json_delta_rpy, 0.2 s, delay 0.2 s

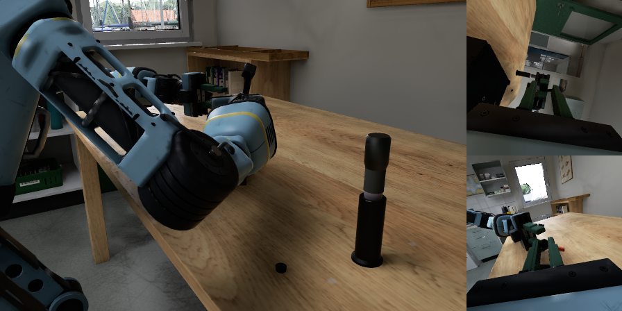R 500 -18 186, 28 96 0, 96 -28 0, 16. L 502 16 186, 32 -95 0, 0 0 100, 30. Base. Camera 50 -855 356, 46 83 -31, 87 -49 -2

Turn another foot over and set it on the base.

{"right": {"grip": 0.00}, "left": {"position": {"x": 1.0, "y": -2.9, "z": -0.2}}}
